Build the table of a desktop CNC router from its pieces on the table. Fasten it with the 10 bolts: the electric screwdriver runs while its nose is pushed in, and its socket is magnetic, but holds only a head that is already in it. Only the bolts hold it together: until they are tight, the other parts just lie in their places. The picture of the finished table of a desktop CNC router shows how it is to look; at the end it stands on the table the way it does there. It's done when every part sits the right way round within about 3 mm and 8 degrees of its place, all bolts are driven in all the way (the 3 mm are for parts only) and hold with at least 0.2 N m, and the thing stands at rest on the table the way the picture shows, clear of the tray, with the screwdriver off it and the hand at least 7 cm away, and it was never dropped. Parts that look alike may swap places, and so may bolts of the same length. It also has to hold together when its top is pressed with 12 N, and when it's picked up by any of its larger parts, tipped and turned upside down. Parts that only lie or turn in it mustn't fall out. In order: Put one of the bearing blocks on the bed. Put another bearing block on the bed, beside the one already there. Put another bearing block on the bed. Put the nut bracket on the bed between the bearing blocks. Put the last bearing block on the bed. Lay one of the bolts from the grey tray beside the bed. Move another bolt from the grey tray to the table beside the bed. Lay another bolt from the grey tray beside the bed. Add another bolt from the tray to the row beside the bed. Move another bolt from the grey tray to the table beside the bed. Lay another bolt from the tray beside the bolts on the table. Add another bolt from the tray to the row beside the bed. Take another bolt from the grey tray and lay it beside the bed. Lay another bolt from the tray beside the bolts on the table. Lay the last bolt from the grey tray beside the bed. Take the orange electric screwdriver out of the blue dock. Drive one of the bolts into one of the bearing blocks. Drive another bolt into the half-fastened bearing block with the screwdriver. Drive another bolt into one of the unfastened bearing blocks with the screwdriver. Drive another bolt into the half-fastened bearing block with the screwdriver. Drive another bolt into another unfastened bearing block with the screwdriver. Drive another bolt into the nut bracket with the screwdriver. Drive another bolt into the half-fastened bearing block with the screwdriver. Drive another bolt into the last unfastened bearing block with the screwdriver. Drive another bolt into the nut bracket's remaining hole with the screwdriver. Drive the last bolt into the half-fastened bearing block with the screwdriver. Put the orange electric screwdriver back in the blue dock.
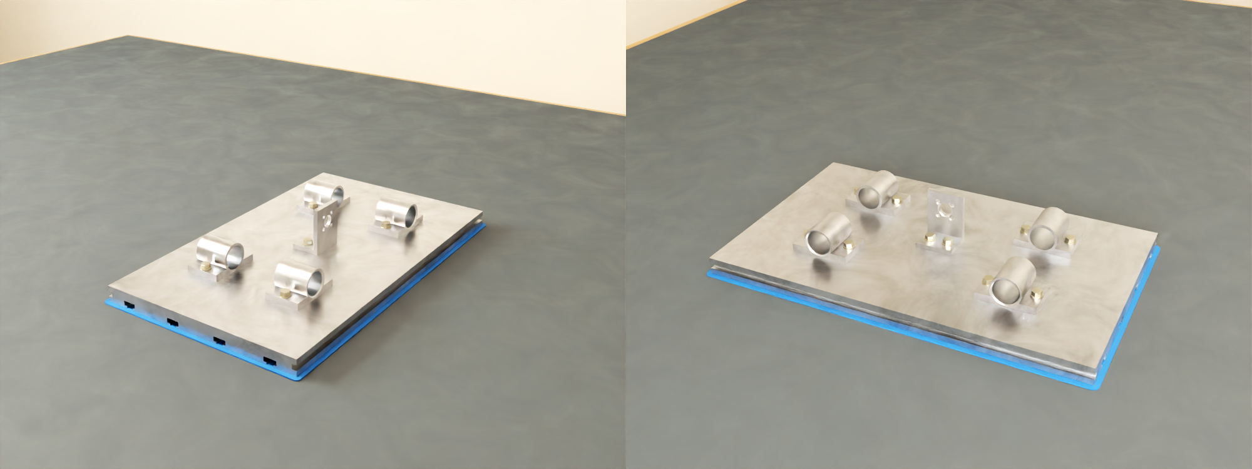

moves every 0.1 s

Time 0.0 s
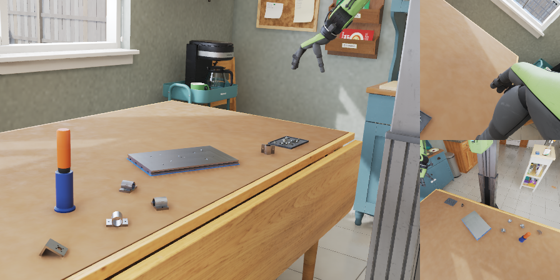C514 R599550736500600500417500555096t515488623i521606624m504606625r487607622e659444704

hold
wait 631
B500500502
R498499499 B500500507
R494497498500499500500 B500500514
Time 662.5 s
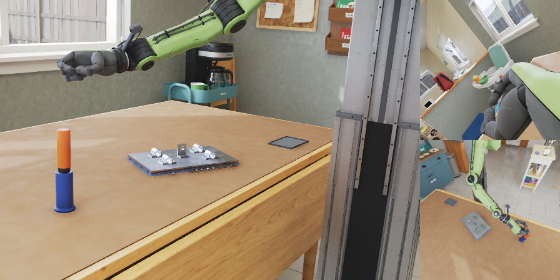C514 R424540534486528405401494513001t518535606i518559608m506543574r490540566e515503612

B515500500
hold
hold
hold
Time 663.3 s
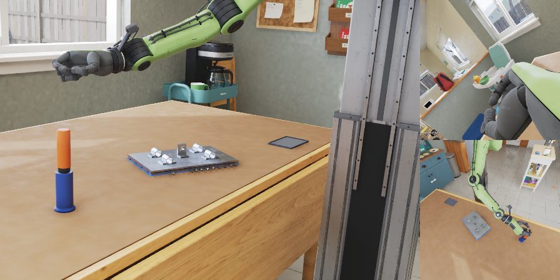C514 R423540533486527405401494513001t518535606i518559608m506543574r490540566e513503608

hold
hold
hold
hold
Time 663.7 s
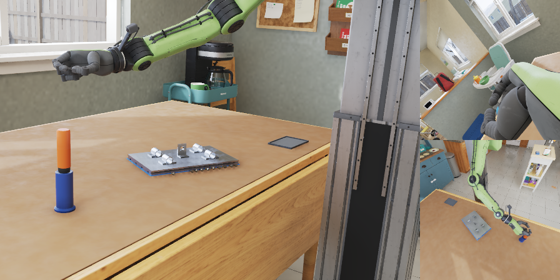C514 R423540533486527405401494513001t518535606i518559608m506543574r490540566e513503608

R500501500
R500506500e500506500
R500513500e500514500
R500521500e500521501
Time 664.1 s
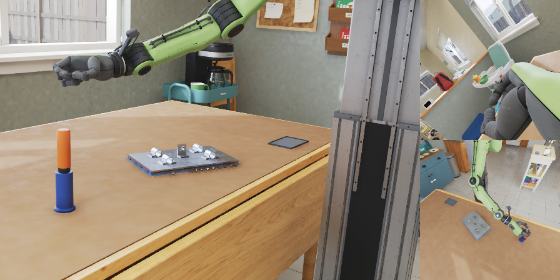C514 R423544533486527405401494513001t518535606i518559608m506543574r490540566e513506608

R500526500e500526500
R500530499e500530500
R500530499e499533501
R499529500e499533504
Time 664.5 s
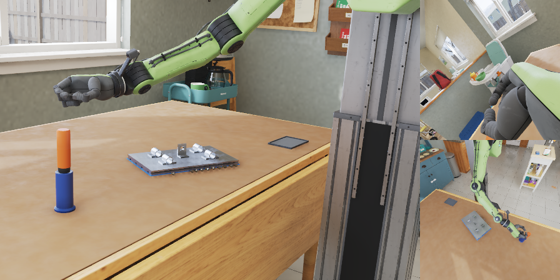C514 R423556533485527405401494514001t518535606i518559608m506543574r490540566e513517607

R499526500e498532506
R499522499e498528508
R499515499e498522508
Re498513508
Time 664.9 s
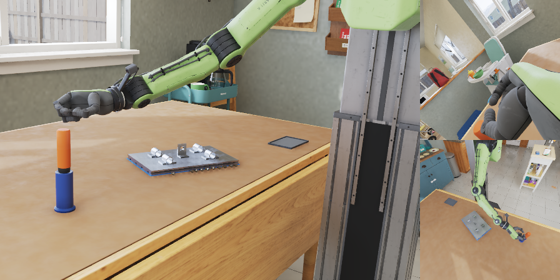C514 R423565533485527405401494513001t518535606i518559608m506543574r490540566e513527607

hold
hold
R501500500
hold
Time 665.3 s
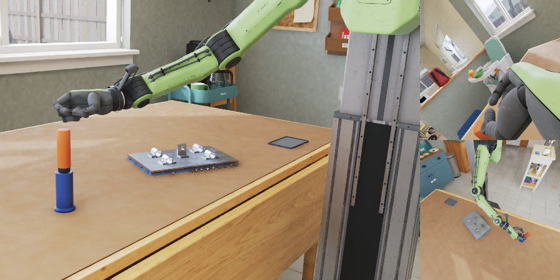C514 R423564533486527405401494513001t518535606i518559608m506543574r490540566e513528609

hold
R500501500
R500505500
R500511500e500511499
R500519499e500520501
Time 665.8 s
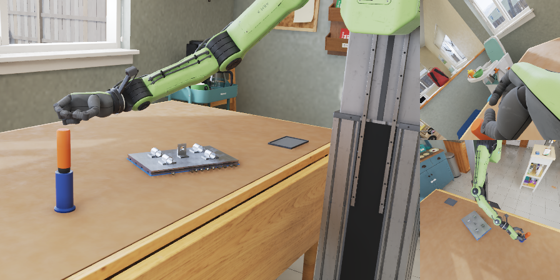C514 R423567533486527405401494513001t518535606i518559608m506543574r490540566e513530608

R500525500e499527502
R499528500e499529501
R500530500e499532502
R500530499e499534503
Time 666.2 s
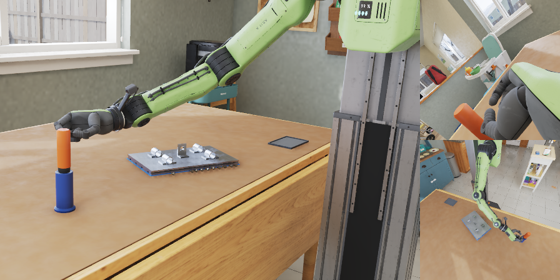C514 R423577533485527405401494513001t518535606i518559608m506543574r490540566e513541607

R499528499e498534505
R499524500e498530507
R499517500e498524509
R499508500e498516509
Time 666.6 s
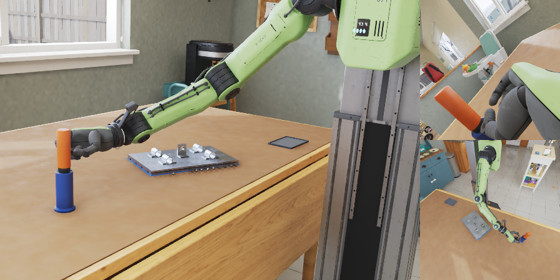C514 R423589533485527405401494514001t518535606i518559608m506543574r490540566e513551607

hold
hold
hold
hold
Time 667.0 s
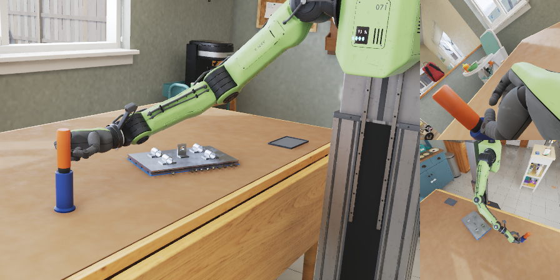C514 R423589533486527405401494513001t518535606i518559608m506543574r490540566e513553609

hold
hold
Rt507503502i500502500m500501502
Rt528514502i501507500m499504511r499501506
Rt543530494i502512499m498516525r498507519
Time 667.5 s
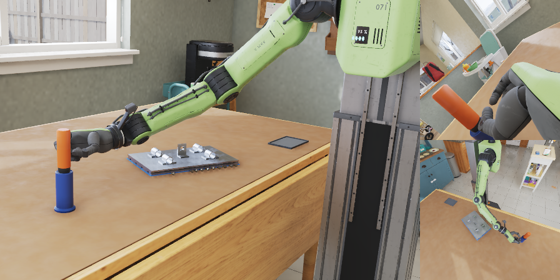C514 R423589533486527405401494513000t527539609i518561608m506544577r490540567e513553609

Rt541544481i503516498m498530531r497523532
Rt520549471i504514498m499534525r498531530
Rt503535476i503509498r499526519
Rt499515488i502505499m501514504r499515508
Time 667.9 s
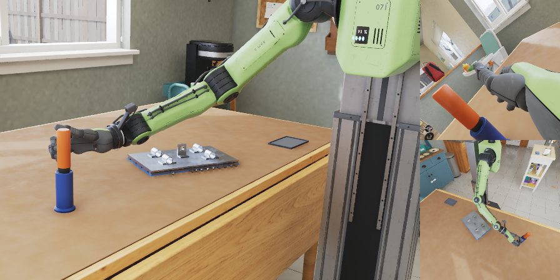C514 R423589533486527405401494513000t568591583i523578606m504578610r487569603e513553609

Rt496505497r500510503
hold
hold
hold
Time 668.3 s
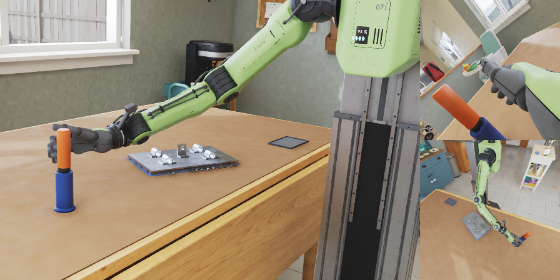C514 R423589533486527405401494513000t564595580i523581605m505584611r487578606e513553609

R500499499
R501495496497499499500
R502489493494498499500
R503484490491497498500
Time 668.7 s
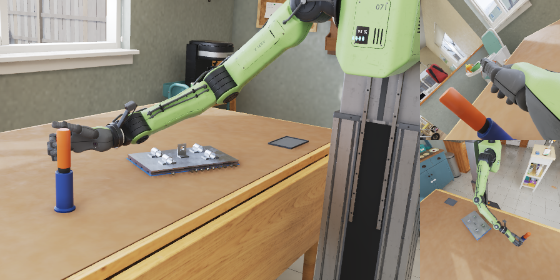C514 R423586531488522403401496512000t564596580i523581605m505584611r487579606e513553609

R503481488490497497500
R503481488490497497500
R503482489490497497500
R503485492491497498500
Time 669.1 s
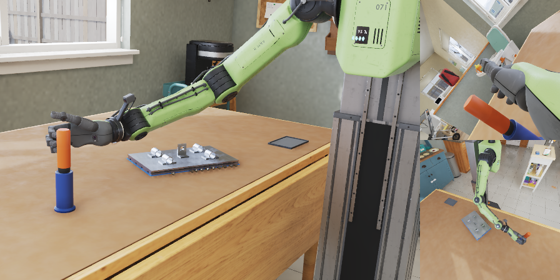C514 R425578526493508401400503507000t564596580i523581605m505584611r487579606e512552608

R503488494493497498500
R502492497
R501497499
hold
hold
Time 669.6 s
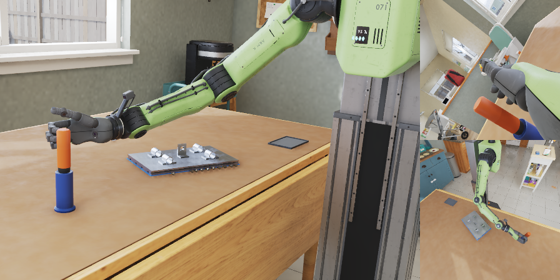C514 R426575525495504400400504505000t564596580i523581605m505584611r487579606e512552608

hold
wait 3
R499500495499501500500
R498500487499502500500
R497500480499503501500
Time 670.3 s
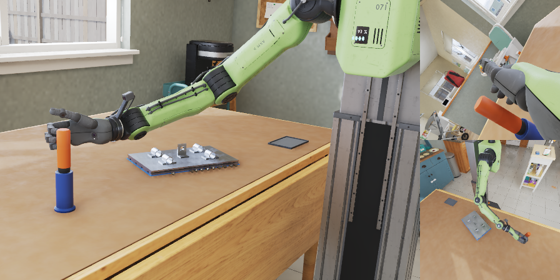C514 R425575523493503400400504507000t564596580i523581605m505584611r487579606e512553606

R496500476500504501500
R495500476499504501500
R495499478499503501500
R496499482499502501500
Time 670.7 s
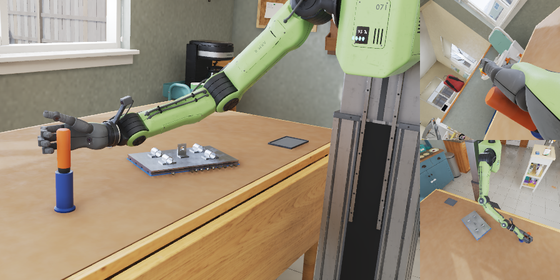C514 R424575513488501401401503512000t564596580i523581605m505584611r487579606e512557596

R497499485500502501500
R497500488500502501500
R498499490
R498500492
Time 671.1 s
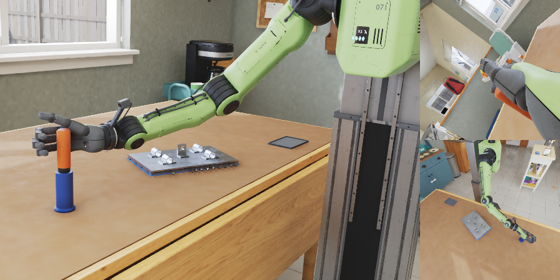C514 R422574508486500401401502514000t564596580i523581605m505584611r487579606e512558590

R499500494
R499500496500500500500
hold
hold
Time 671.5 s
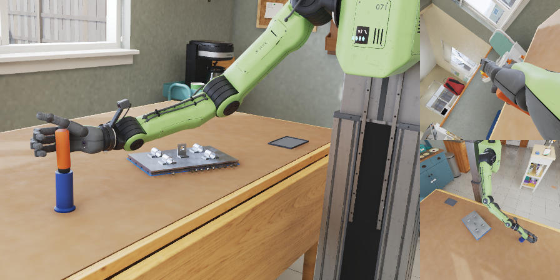C514 R422574506485500401401501515000t564596580i523581605m505584611r487579606e512558588

R500500500500500500500t500500499
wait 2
Rt500499502i500495499m500499500
Rt496493508i499480494m500486496r500493498
Rt490482517i498466476m500467481r501476488
Rt479474521i498469466m500460466r502463470
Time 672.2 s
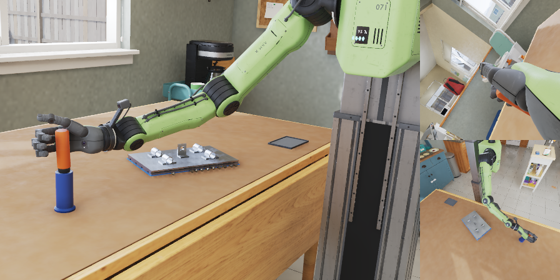C514 R422574506485500401401501515000t562592585i523568602m505576609r487575604e512558588

Rt476480513i498482468m500472462r503468460
Rt481487506i499494484r502483467
Rt491493502i500499487
Rt497497500r500500490
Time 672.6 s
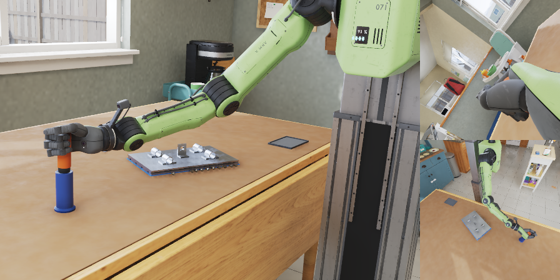C514 R422574505485500401401501515000t536567602i520540571m505539571r490537567e512558588

Rt499499500i500504491m501503493r500501491
Rt499499500i500504491m501503492r500501492
R500498501i500505490m501504492r501501491
R500492501t498499500i500505489m500504491r501502491e500491501
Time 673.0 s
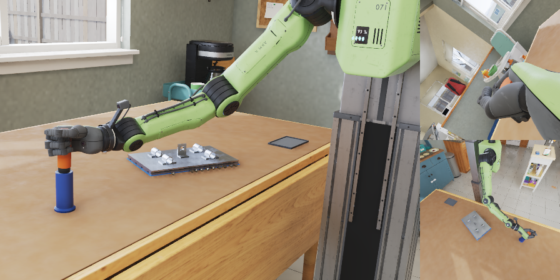C514 R422574505486499401401501514000t536565602i520538569m506538569r490535564e512558587

R501483502i501506489m500504490e500482501
R502476502t499501499i501507489m500505490r500503491e501476502
R502472501i501508489m501506491r500504491e501473502
R501469500i501509489m501507491r500505491e500469501
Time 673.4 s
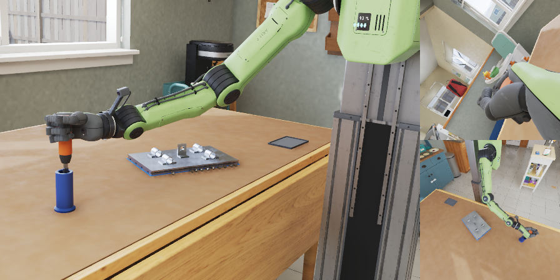C514 R422567506485499401401501515000t535564602i520537568m505536567r490534562e512549588

R501467501m501508491e501465501
R502467501r500506491e501462499
R503469501m500509491r500507491e502462497
R503474501e502463495
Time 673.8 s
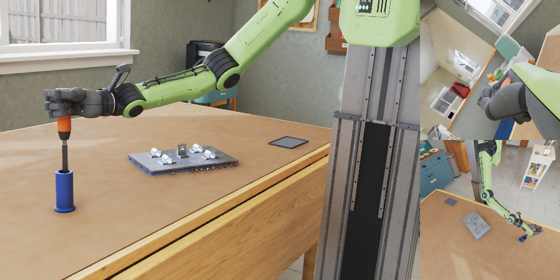C514 R422551506485499401401501515000t535564602i520537568m506537567r490534561e512538589

R502480501m500510491e503467493
R502487500e503474493
R502494500e502483494
Rr500507492
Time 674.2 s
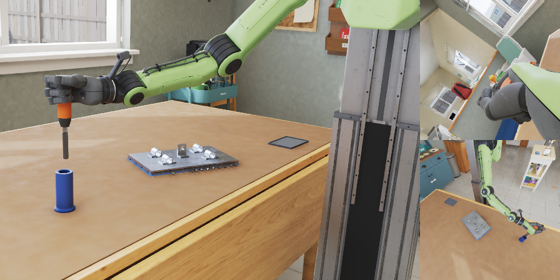C514 R422546506485500401401501515000t535564602i520537568m505537567r490534561e512529588

hold
hold
hold
hold
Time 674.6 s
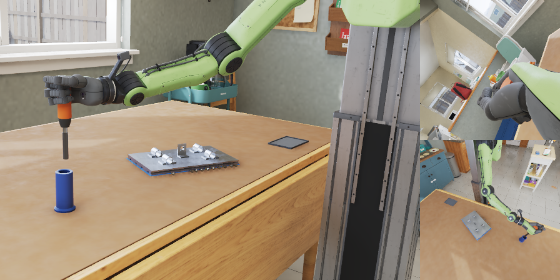C514 R422546506485500401401501515000t535564602i520537568m505537567r490534561e512529587

hold
hold
hold
hold
Ri502509489
Rr500508492
hold
hold
Rm501510491
hold
hold
Ri501509489
hold
hold
Rm500510491r500507492
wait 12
Ri501509490
hold
hold
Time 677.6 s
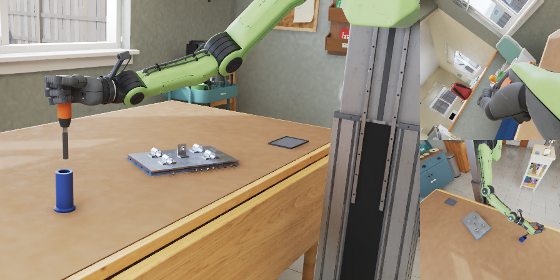C514 R422546506485500401401501515000t535564602i520538568m505537567r491535562e512529587

hold
hold
hold
Ri501509489
hold
Rr500507491
hold
hold
Rm500509491
hold
hold
hold
hold
hold
hold
hold
hold
hold
Rm501509490
hold
hold
hold
hold
hold
hold
hold
hold
Rm500510491r500507492
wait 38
Ri502509489
hold
hold
hold
hold
Ri501509489
hold
hold
hold
hold
hold
hold
Rm501509490
hold
hold
hold
hold
hold
hold
Rm500510491
hold
hold
Ri501509489
hold
hold
hold
hold
hold
hold
hold
hold
hold
hold
hold
hold
hold
hold
hold
hold
hold
Ri501509490
hold
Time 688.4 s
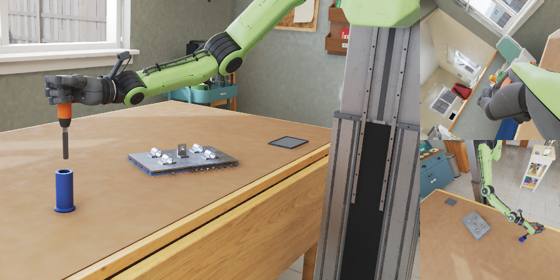C514 R422546506485500401401501515000t535564602i520538568m505537567r491534562e512529588

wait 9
R501496500
R503494501501499501500
R507498505504498504500
R512503509508497508500i501509489
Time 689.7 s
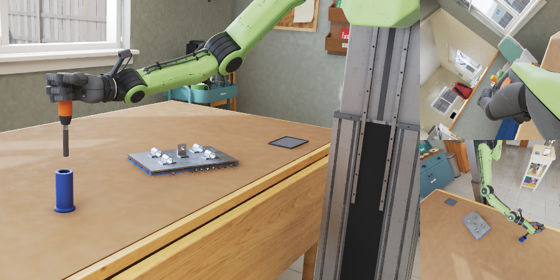C514 R423545506487501401401499513000t535564602i520538568m505537567r491534562e512529590

R515506512509496509500
R516506512509495510500
R516507512509495510500
R516506512508495510500
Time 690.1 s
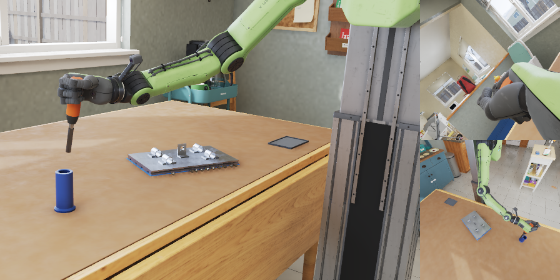C514 R428548511491511401401485507000t535564602i520538568m505537567r491534562e514529597

R516507511508495509500
R517507511508495509500
R518506511508494509500
R517505511508494509500
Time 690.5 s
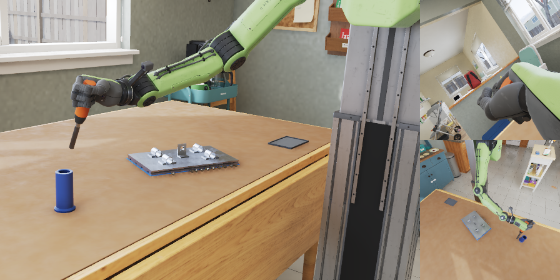C514 R435552516497521402404471497000t535564602i520538568m505537567r491534561e516528604

R517504510508494510500
R517505510508494509500
R518504510507494509500
R518504511507494509500
